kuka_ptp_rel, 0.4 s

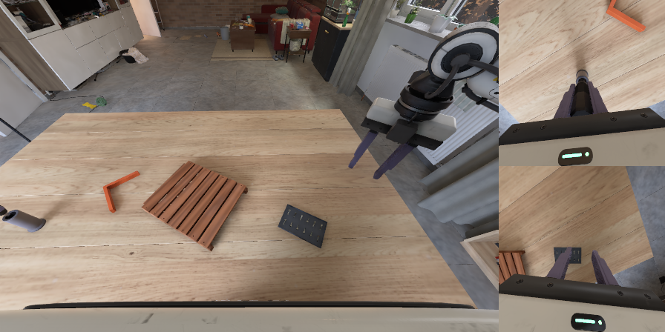R joints 84 62 -71 110 -88 104 84, 422 -303 244, 0 0 -100, -59 -81 0, 50. L joints 89 76 -101 37 -80 82 -58, 362 743 137, 1 0 -100, -32 -95 0, 29. Torso joints 375. Base. Head 0 50. Camera 147 0 580, 64 0 -77, 0 -100 0

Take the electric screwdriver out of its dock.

R: PTP_REL {A1 -4.95, A2 -2.10, A3 -1.71, A4 3.95, A5 -3.96, A6 -4.49, A7 -31.37}
L: PTP_REL {A1 10.46, A2 0.84, A3 2.87, A4 1.64, A5 -9.07, A6 9.89, A7 1.01}
L: GRIP(0.0)
